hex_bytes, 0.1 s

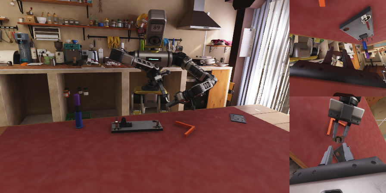R 141 328 1153, 34 73 -59, -17 -57 -80, 32. L 170 387 1101, -74 60 30, -58 -34 -74, 28. Base. Camera 1274, 1 29 96, 100 -3 0

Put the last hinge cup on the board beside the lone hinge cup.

8008068297F57FC7F8B4F800800800800800800D60800800800
